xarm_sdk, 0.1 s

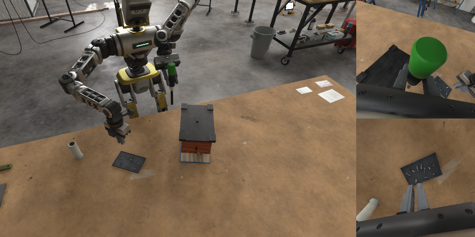R 533 -306 155, 0 0 -100, 84 54 0, 7. L 523 -21 395, 78 -13 -62, -17 -99 0, 29. Base. Camera 1238 -380 960, -62 34 -71, 48 88 0
right.set_servo_cartesian([533.4, -305.9, 154.6, -179.9, 0.1, 122.4])
right.set_gripper_position(58)
left.set_servo_cartesian([522.9, -20.8, 394.7, 179.6, -52.0, -9.3])
left.set_gripper_position(225)
base.move(0.0, 0.0, 0.0)

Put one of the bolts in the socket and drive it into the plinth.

right.set_servo_cartesian([529.8, -306.5, 130.4, -180.0, 0.1, 139.1])
right.set_gripper_position(68)
left.set_servo_cartesian([522.5, -21.2, 395.7, 179.6, -52.1, -9.3])
left.set_gripper_position(1)
